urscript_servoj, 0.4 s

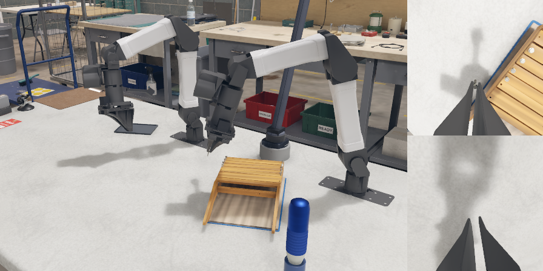R joints -31 0 110 67 74 -23, 281 -396 95, 17 22 -96, 11 96 24, 11. L joints 50 14 91 58 94 91, 296 -38 124, 24 -20 -95, -63 72 -31, 6. Camera 1151 657 618, -71 -59 -38, -64 77 -2
servoj([-0.5350, 0.0052, 1.9253, 1.1777, 1.2935, -0.4001]) # right
rq_move(218) # right
servoj([0.8794, 0.2359, 1.5877, 1.0057, 1.6339, 1.5963]) # left
rq_move(234) # left

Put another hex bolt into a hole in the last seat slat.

servoj([-0.7474, 0.0168, 1.9806, 1.1044, 1.3913, -0.8760]) # right
servoj([0.8080, 0.3279, 1.4888, 1.2277, 1.5885, 1.6720]) # left
rq_move(248) # left
